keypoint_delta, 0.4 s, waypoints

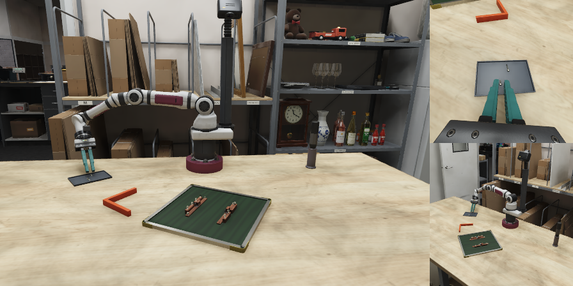R -516 422 1142, 35 74 -57, -85 0 -52, 11. Camera 1212, 0 25 97, 100 -2 0

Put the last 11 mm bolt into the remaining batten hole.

R504514495492498494510498505
